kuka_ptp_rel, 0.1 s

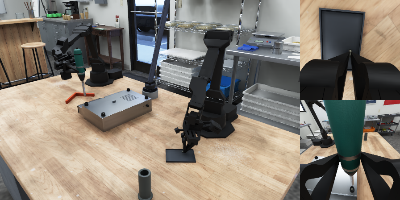R joints 32 20 83 78 62 85, 425 -40 261, -10 95 -29, 100 10 -1, 37. L joints -14 -7 143 11 40 112, 308 508 16, 11 -10 -99, -72 -70 -1, 2. Camera 943 953 587, -64 -65 -41, -71 71 -2

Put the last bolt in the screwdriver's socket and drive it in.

R: GRIP(26.8)
L: PTP_REL {A1 -0.02, A2 0.00, A3 0.00, A4 0.04, A5 0.00, A6 -0.13}
L: GRIP(0.0)
